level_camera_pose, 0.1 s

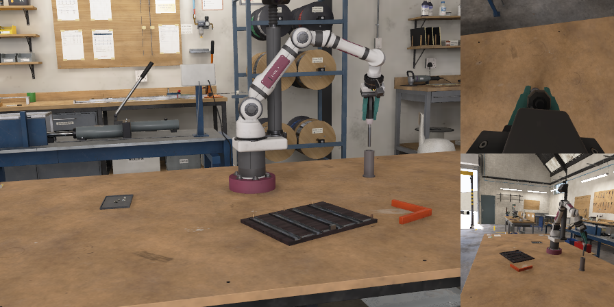R 528 213 1870, 4 90 43, 100 0 -8, 27. Camera 447, -1 18 98, 100 3 0
R632553717504590543600500492027

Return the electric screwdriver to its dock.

R632554717504590543600500492000
